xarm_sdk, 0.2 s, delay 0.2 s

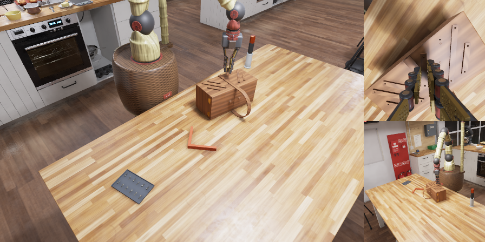R 448 216 969, -1 -1 -100, 75 66 -2, 10. Base. Camera 1090 -684 1587, -55 49 -67, 68 73 -2
arm.set_servo_cartesian([447.8, 215.9, 968.6, -179.1, 0.3, 131.6])
arm.set_gripper_position(67)
base.move(0.0, 0.0, 0.0)

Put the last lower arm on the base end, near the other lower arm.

arm.set_servo_cartesian([456.5, 255.2, 946.5, -179.5, -0.2, 130.1])
arm.set_gripper_position(0)
